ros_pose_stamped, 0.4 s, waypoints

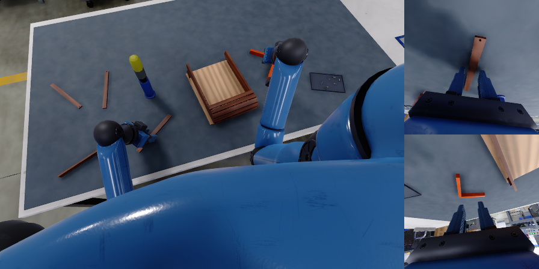R 524 -424 144, 58 -28 -77, 43 90 0, 30. L 401 108 22, 26 -32 -91, 79 61 1, 32. Base. Camera 84 -16 705, 35 -10 -93, -28 -96 0
right_pose: {position: {x: 0.5242, y: -0.4243, z: 0.1441}, orientation: {x: 0.205, y: 0.918, z: -0.077, w: 0.332}}
right_gripper: {position: 0.0303}
left_pose: {position: {x: 0.4006, y: 0.1081, z: 0.0218}, orientation: {x: 0.433, y: 0.877, z: -0.088, w: 0.189}}
left_gripper: {position: 0.0323}
base: {forward: 0.0000, left: 0.0000, turn_left: 0.000}

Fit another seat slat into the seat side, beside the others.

right_pose: {position: {x: 0.5242, y: -0.4244, z: 0.1442}, orientation: {x: 0.205, y: 0.918, z: -0.077, w: 0.332}}
left_pose: {position: {x: 0.4005, y: 0.1083, z: 0.0172}, orientation: {x: 0.433, y: 0.877, z: -0.088, w: 0.190}}
left_gripper: {position: 0.0083}
